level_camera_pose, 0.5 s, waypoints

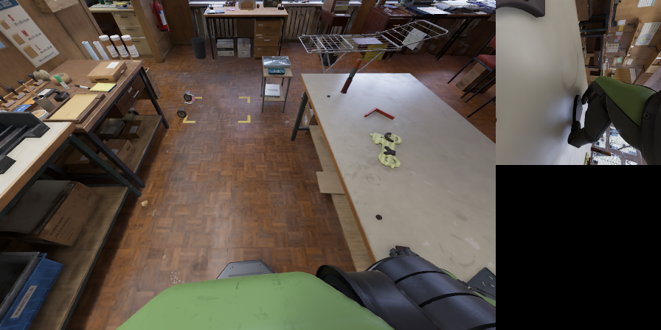R 593 706 104, 27 61 75, -94 0 35, 25, tips 16 19 107, 16 73 108, 7 45 63, -10 42 56. Base. Head -5 54. Camera 1469, 0 81 59, 100 0 0
R648677276527561575406500535025t500500500i500500500m500500500r500500500 B500500500 E500500

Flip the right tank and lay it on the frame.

R647673275518572567411483543009t500506499i501492498
